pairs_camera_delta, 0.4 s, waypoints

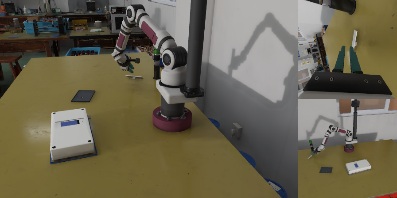R -104 -181 1560, 24 22 95, -17 97 -18, 14. Camera 1303, 0 -91 -41

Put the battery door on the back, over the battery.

position x=+7 y=+34 z=+23 rotation rx=+0.0 ry=+0.5 rz=+0.2
